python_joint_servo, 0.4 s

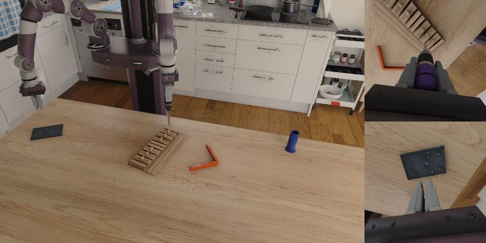R joints 21 43 15 97 0 25 130, 446 -339 151, 1 0 -100, 48 -88 1, 8. L joints 19 7 36 105 0 32 91, 370 293 248, 0 0 -100, -94 -34 0, 36. Torso joints 770. Base. Camera 1396 602 876, -79 -19 -58, -23 97 0
right.servo_j([0.372, 0.752, 0.258, 1.686, 0.006, 0.433, 2.269])
right.gripper.move(0.008)
left.servo_j([0.327, 0.118, 0.626, 1.840, 0.006, 0.555, 1.587])
left.gripper.move(0.036)
torso.move(0.770)
base.move(0.000, 0.000, 0.000)

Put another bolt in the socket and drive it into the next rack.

right.servo_j([0.378, 0.765, 0.260, 1.674, 0.008, 0.432, 2.148])
right.gripper.move(0.009)
left.servo_j([0.327, 0.116, 0.624, 1.841, 0.006, 0.558, 1.587])
left.gripper.move(0.026)
